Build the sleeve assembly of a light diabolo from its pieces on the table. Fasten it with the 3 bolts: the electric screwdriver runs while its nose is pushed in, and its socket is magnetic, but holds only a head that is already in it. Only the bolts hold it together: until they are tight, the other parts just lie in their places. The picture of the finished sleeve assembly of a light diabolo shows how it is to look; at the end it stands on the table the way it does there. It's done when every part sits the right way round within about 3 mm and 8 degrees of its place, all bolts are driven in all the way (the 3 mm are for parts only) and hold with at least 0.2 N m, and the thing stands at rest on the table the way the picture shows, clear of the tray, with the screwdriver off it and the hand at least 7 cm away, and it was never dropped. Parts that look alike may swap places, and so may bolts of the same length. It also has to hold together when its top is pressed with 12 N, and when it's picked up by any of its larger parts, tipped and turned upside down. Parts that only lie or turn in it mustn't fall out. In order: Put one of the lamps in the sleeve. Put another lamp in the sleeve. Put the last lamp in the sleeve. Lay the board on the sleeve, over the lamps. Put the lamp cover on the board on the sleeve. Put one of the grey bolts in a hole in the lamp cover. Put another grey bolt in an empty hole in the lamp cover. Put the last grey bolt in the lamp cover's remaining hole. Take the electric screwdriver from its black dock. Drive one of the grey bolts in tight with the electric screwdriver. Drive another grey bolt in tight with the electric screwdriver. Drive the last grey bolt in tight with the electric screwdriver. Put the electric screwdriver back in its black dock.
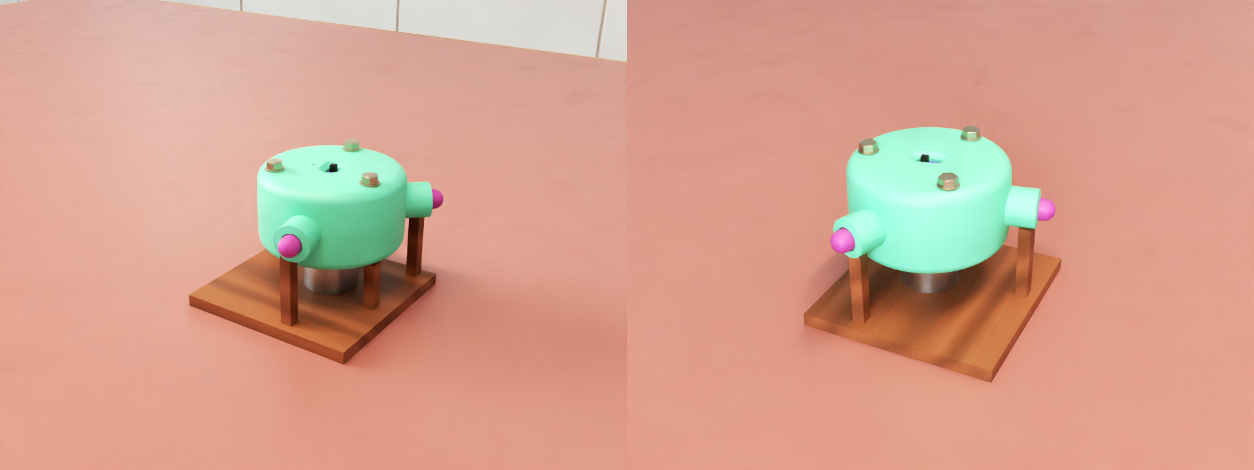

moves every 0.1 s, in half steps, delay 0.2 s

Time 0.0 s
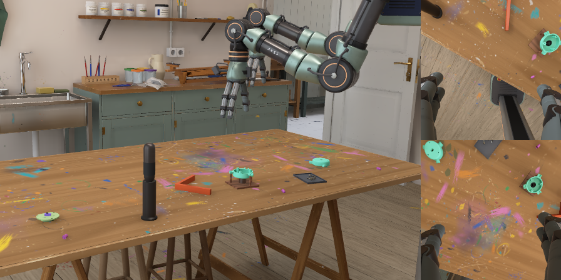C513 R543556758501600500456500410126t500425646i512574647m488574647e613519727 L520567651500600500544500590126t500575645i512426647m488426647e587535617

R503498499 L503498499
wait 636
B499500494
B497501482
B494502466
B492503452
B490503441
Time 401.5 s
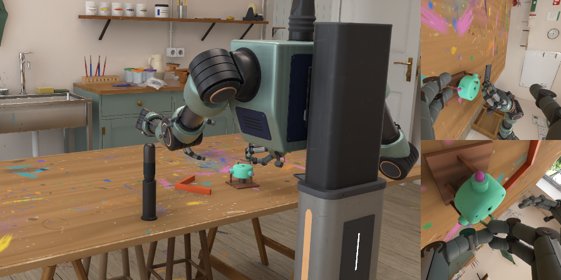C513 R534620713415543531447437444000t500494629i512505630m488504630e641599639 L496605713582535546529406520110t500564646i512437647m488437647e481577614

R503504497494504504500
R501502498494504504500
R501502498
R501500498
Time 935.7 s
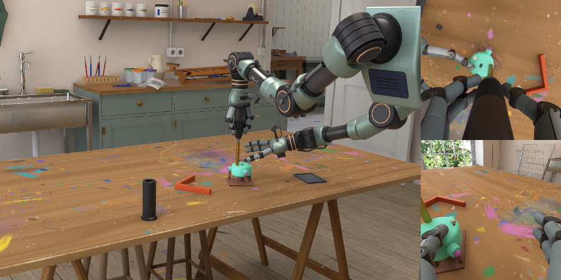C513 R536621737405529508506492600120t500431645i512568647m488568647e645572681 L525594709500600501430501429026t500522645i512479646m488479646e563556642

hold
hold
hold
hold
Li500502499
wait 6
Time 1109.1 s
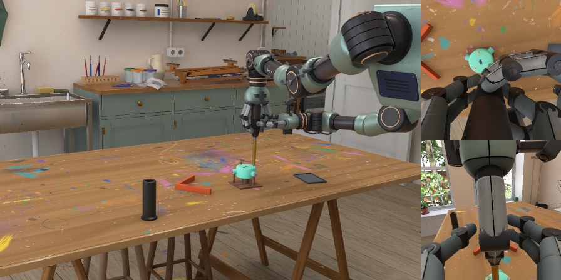C513 R541587709405499470470500595040t500472645i512529647m488529647e648572667 L540592710500600501594499533024t500521645i512479646m488479647e569541635

Rt500503499i500497499m500497499
Rt500503500i500497500m500497500
Rt500502500
Rt500502500m500497500
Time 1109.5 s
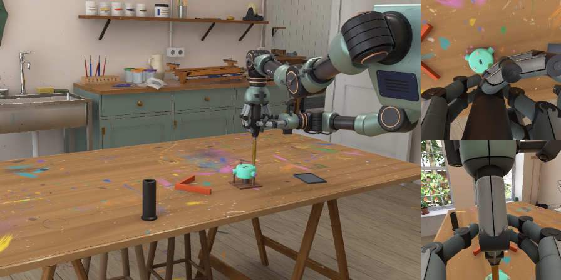C513 R541587709405499470470500595032t500476644i512526646m488526646e648572667 L540592710500600501594499533024t500521645i512479646m488479647e569541635

Rt500503500i500497500
Rm500497499
Rt500503499
Ri500496499m500496499
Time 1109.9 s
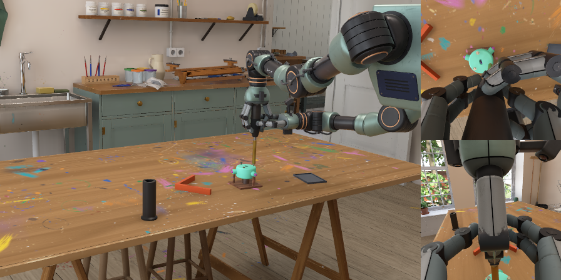C513 R541587709405499470470500595031t500477645i512525646m488525646e648572668 L540592710500600501594499533024t500521645i512479646m488479647e569541635

Rt500503499
hold
hold
hold
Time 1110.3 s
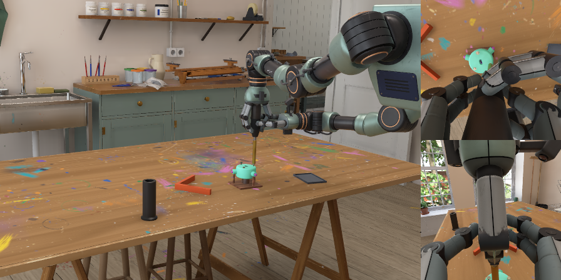C513 R541587709405499470470500595030t500477645i512525646m488525646e648572668 L540592710500600501594499533024t500521645i512479646m488479647e569541635

hold
hold
hold
hold
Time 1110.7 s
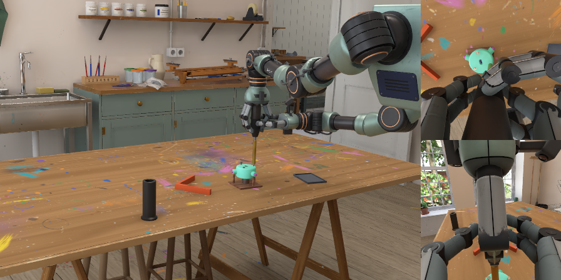C513 R541587709405499470470500595030t500477645i512524646m488525646e648572668 L540592710500600501594499533024t500521645i512479646m488479647e569541635

hold
hold
hold
hold
